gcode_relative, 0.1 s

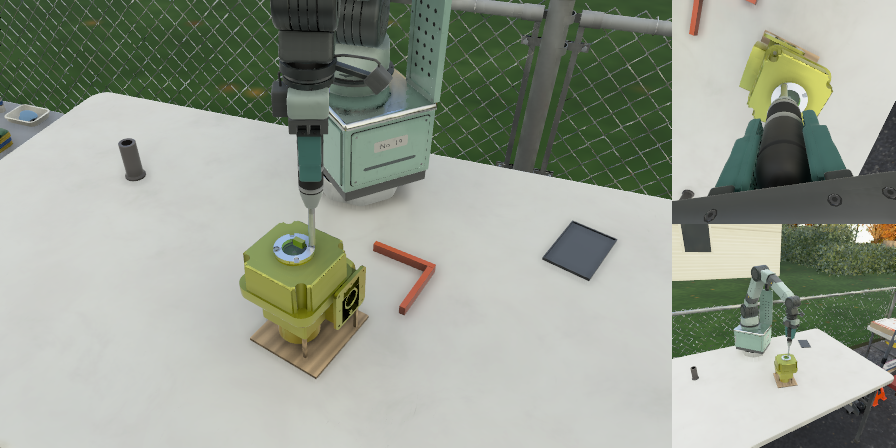R 267 374 357, 1 0 -100, 41 91 0, 36. Camera 514 995 810, -32 -69 -65, -91 42 0

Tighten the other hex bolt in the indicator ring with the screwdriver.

G91 G1 X0.9 Y-0.2 Z0.0 A0.0 B0.0 C0.0 S1.0
